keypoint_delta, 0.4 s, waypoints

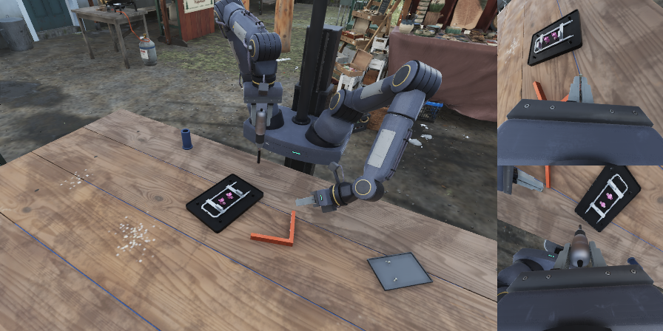R 49 423 752, 0 100 0, -100 0 -4, 34. L 188 652 622, -71 62 34, 67 47 57, 2. Base. Camera 1474, 1 63 78, 100 -2 0

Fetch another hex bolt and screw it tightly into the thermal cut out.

R500500499465499499534499502 L443527562459426517472437513 B500500500
